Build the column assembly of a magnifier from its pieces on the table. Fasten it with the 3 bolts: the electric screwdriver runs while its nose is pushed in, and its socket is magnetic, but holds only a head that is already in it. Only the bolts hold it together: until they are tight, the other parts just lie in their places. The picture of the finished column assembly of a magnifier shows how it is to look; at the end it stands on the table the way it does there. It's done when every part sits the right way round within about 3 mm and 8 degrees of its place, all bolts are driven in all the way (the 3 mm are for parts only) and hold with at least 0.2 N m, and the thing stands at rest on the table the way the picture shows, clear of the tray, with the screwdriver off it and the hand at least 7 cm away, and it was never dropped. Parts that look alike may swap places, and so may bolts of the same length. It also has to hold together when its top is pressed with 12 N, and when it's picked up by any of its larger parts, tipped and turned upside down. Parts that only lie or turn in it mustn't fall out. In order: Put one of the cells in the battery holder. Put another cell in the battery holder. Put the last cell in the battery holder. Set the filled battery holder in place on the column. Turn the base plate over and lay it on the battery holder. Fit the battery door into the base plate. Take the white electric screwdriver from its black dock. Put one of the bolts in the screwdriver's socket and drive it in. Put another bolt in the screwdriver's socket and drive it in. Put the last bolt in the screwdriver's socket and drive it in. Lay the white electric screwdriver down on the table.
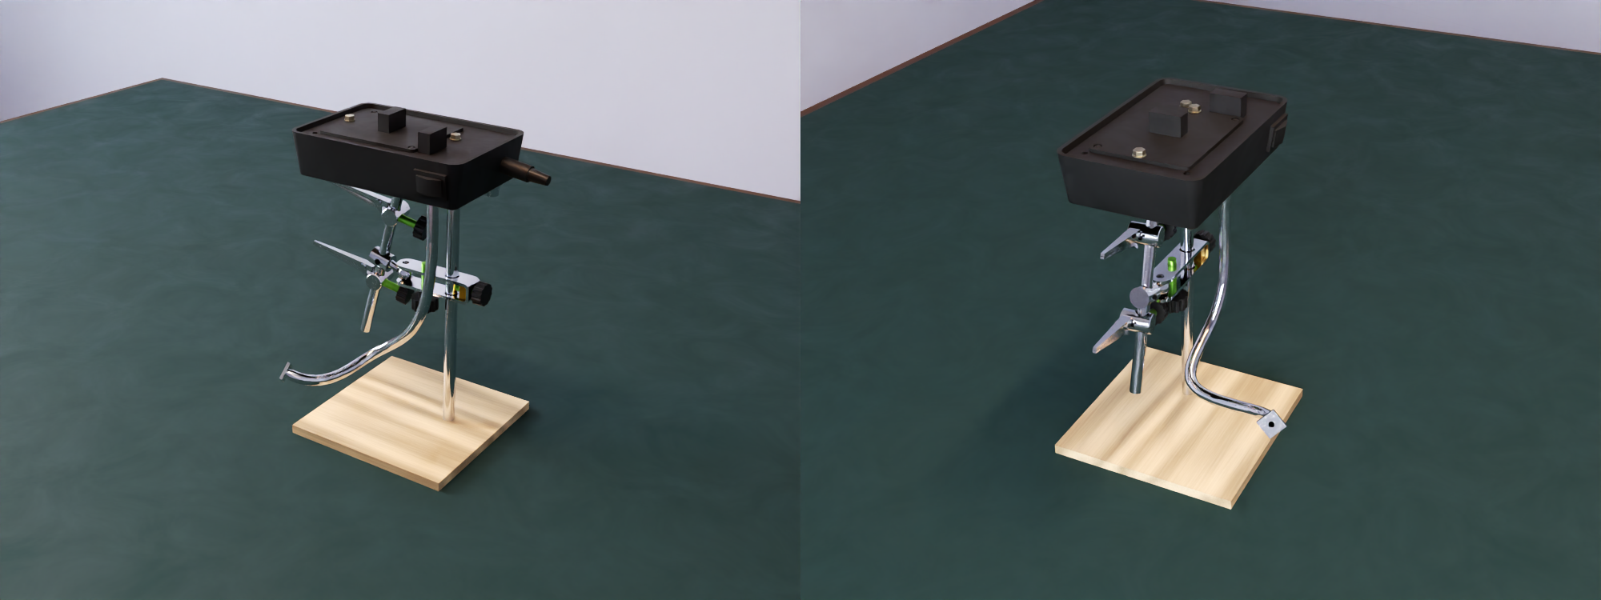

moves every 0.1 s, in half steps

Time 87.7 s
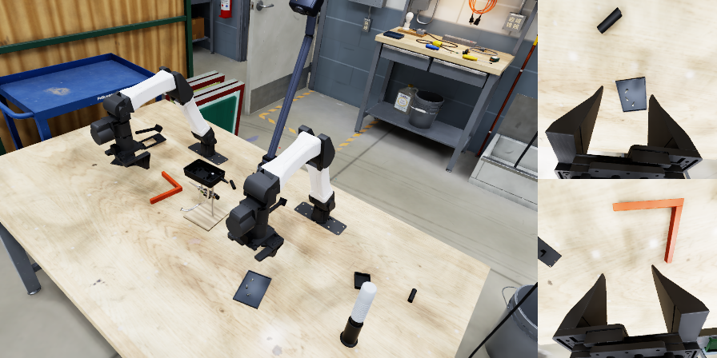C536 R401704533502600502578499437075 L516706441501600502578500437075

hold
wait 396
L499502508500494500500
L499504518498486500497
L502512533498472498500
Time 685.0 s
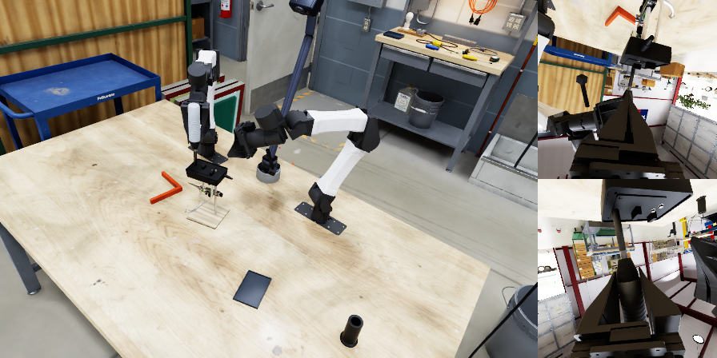C536 R456656503503540408600498502036 L483665500414541529471506404000

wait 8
R497586530535502500500 L500500500
R495562519526502501500 L496506501500500500500
R494534509516504499500 L489512502
R494510501506504499500 L481518505500500498500
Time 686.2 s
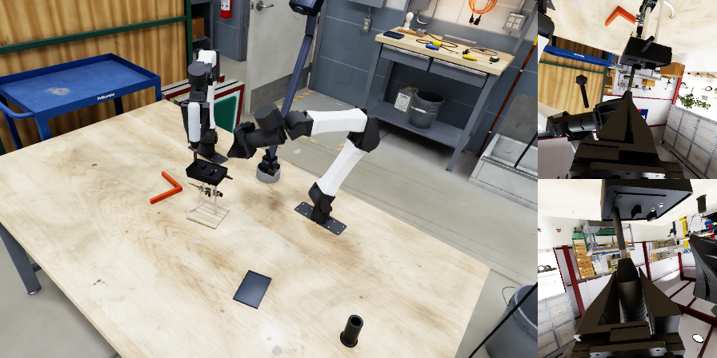C536 R456655503503539408600498502036 L482666500414541529471506404000

R497486495498502500500 L474522508
R498464489488502500500 L468526511
R497444485482502499500 L464532510
R495436485478500500500 L463534512
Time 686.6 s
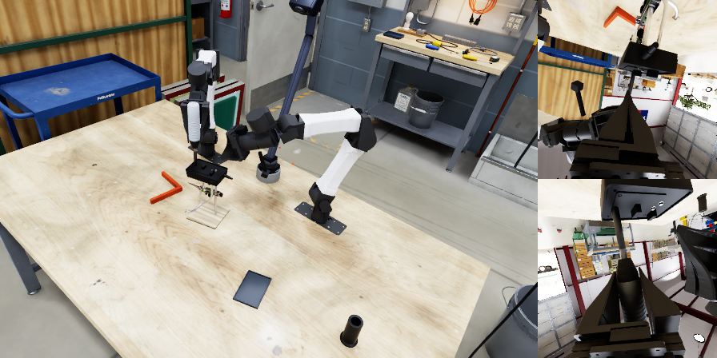C536 R456654502502539408600497501036 L476670502414542529471506404000

R499430484475498502500 L467532513
R499430484475498502500 L472528511
R498432486476498500500 L478526508502498500500
R496436487476498500500 L483522505
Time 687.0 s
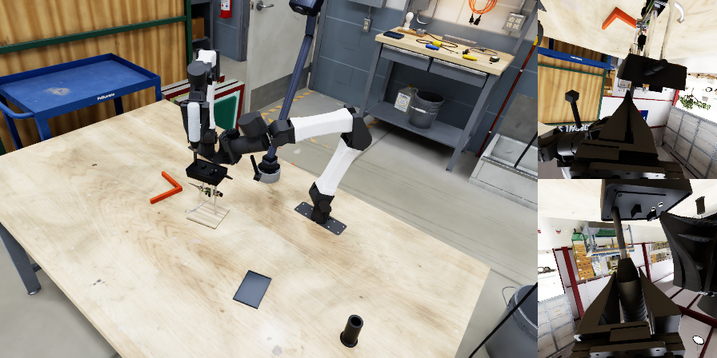C536 R456654502504540408600497503036 L471675504414541529472507404000

R498438487 L487518504
R498438486 L491514503
L495512503
L498510502
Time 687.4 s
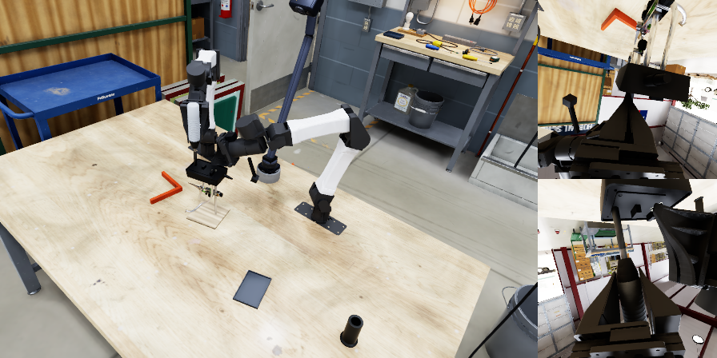C536 R456654502504539408600497504036 L469678504413541529472507404000

R498440487 L498510502
L502516500501500496500
L504520501501500494500
L508528503500500490500
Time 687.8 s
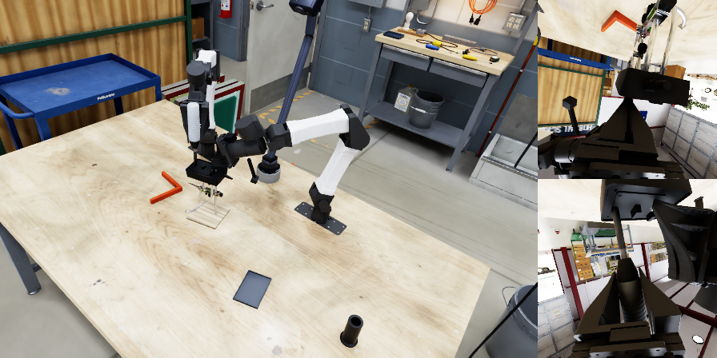C536 R456654502504539408600497504036 L469679504414542529472507404000

L514540500501498484500
L522554500502498476500
L528566501505498472500
L534574504506498468500
L536582504506496465500
L538582505
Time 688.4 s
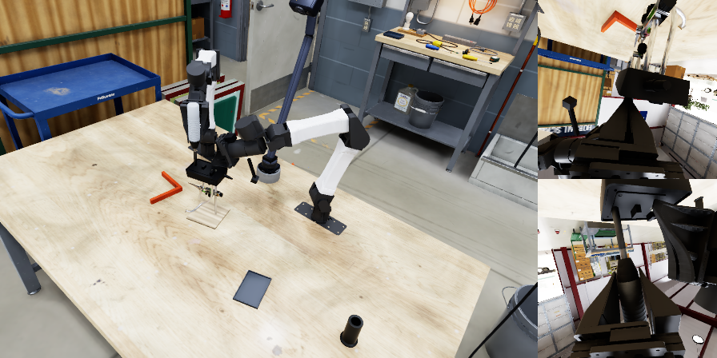C536 R456655502504539408600497504036 L469679504414543528472507404000

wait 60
R498428486473500501500
R497404481463500502500
R496378479453502500500
R498358477447500501500
R494346479443500500500
R498346477441500500500
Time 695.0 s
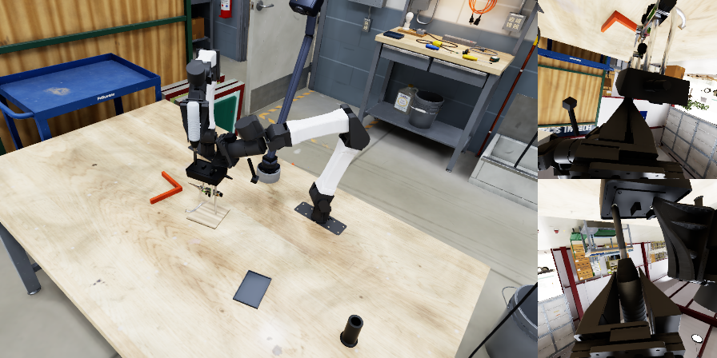C536 R456652502505537407600497504036 L469679504414542528472507404000

hold
hold
R495390491
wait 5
R499396494465502500500 L536576502504498468500
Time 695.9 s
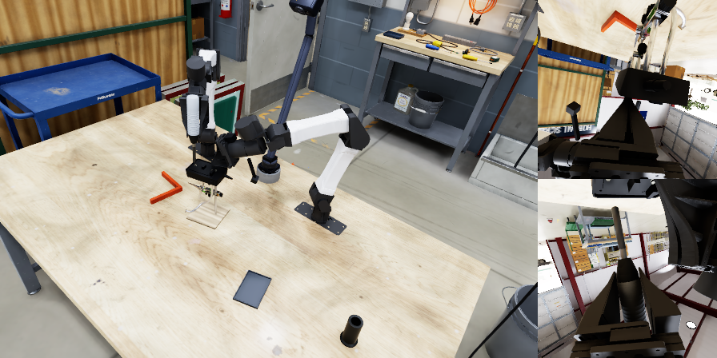C536 R456648500505530405600497504036 L469679504414542528472507404000

R501400496474504499500 L528560503502500476500
R500410498482504499500 L520542501503500484500
R503432496488502498500 L513524504502500490500
R501446496490502498500 L507510505501500496500
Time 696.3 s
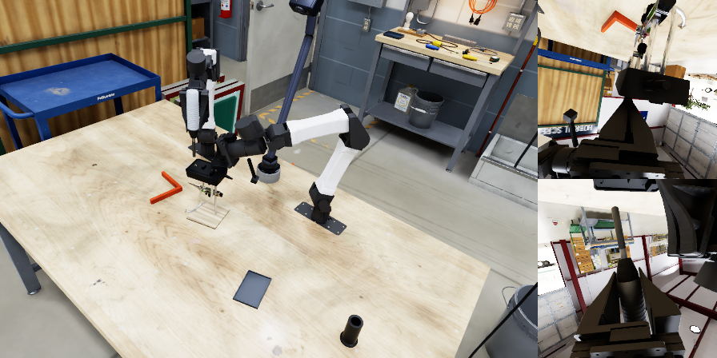C536 R456644502503534406600497502036 L469678504414542529471507404000

R499446492486502500500 L504502501500500498500
L502494500500500500500
R500430488474500499500 L502488500
L500484500
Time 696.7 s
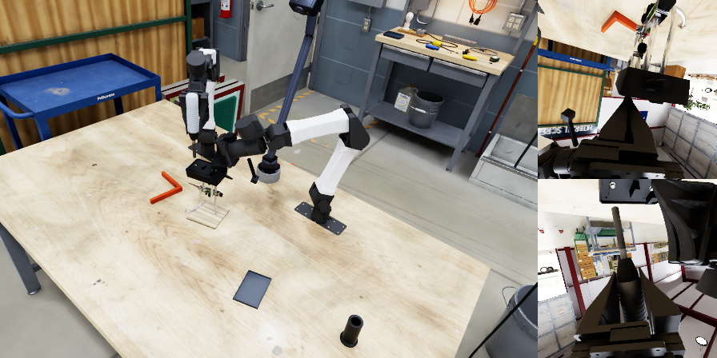C536 R455647502502540408600497501036 L469678504414542528472507404000

hold
hold
hold
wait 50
R500428490472500497500 L502496498
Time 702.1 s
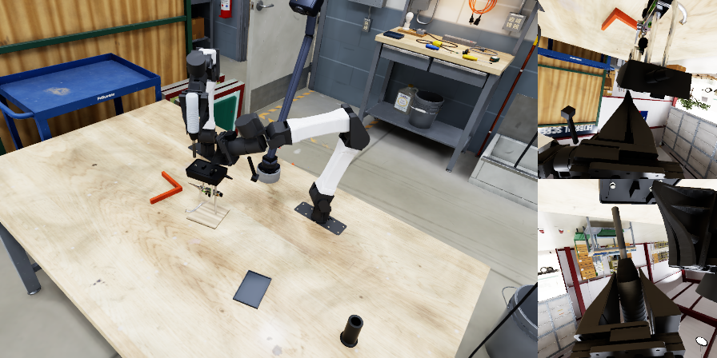C536 R456647502502540409600497501036 L469677504414542529472507404000

R499428496472502495500 L507490497
R499430506473502489500 L513482494
R497430518473506481500 L520470491
R495430528474508475500 L528460489500498502500
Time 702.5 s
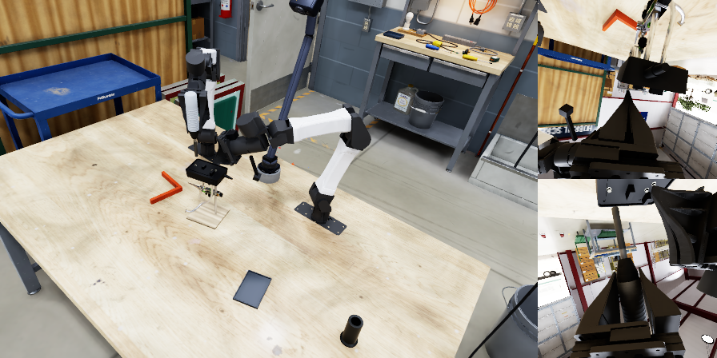C536 R455646505503540408600490499036 L472675503414542529472507404000

R496432534475510469500 L541454485
R498434536476510465500 L557456477498496498514
R499436538476510465500 L570466470497492491508
R502438537476510465500 L583482466497486483517
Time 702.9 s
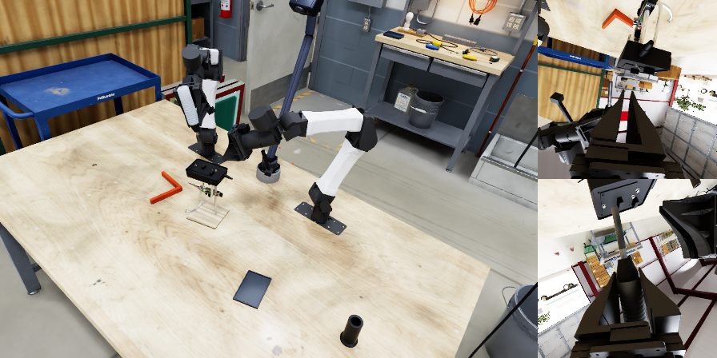C536 R455645514504540408594468490036 L482667499414545525475507403007

R504444533478510466500 L591500465494480475500
R503454527482510466500 L600514465493478468512
R503470519487510467500 L605518470494476466500
R499488506493512470500 L603518478496478467508
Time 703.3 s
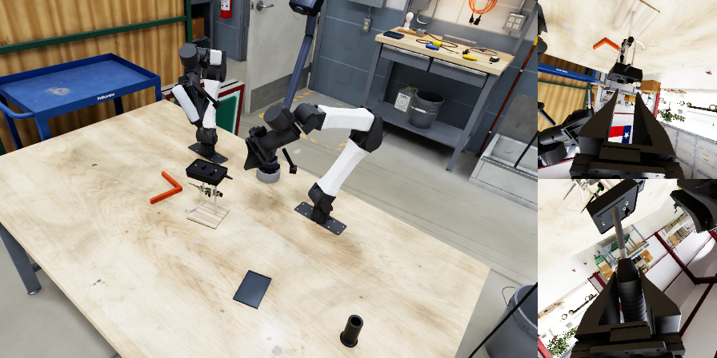C536 R455648521506543410583447481036 L501670492423562511491507401029

R497508493499512473500 L598514485497482469500
R496522487502512476500 L585510489499484473503
R496528487504512476500 L564506493497488481500
R494528487506512477500 L541502499498494489500
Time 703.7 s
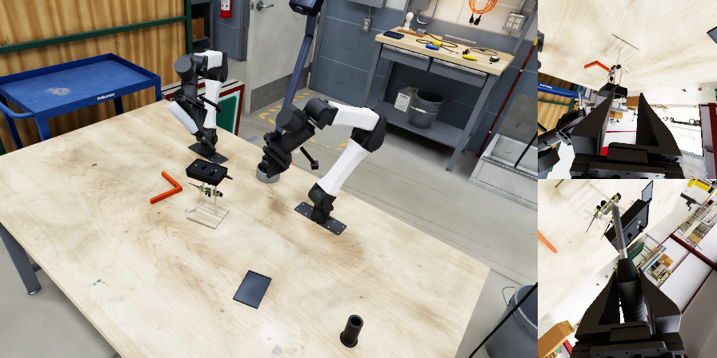C536 R455661523506556417569438463036 L517673490435576503502506400040

R492528486506512477500 L518500499
R492528488504514476500 L508498499500498498500
R495530491506516475500 L502498498
R497530493506516475500
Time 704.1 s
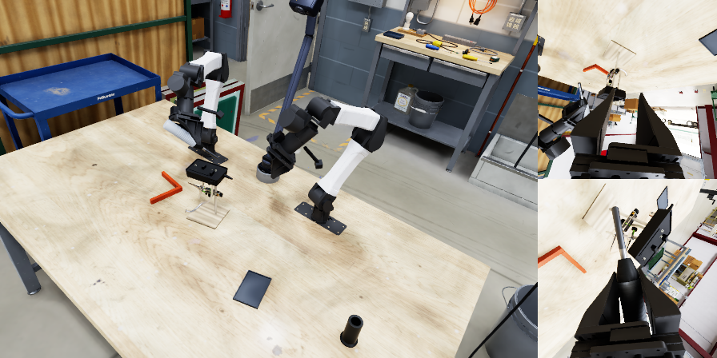C536 R453674525508568428552435445036 L519673490436577502503506400040

R499530494508516477500
R498532498508516477500
R500532500508516477500
R500534502508518475500
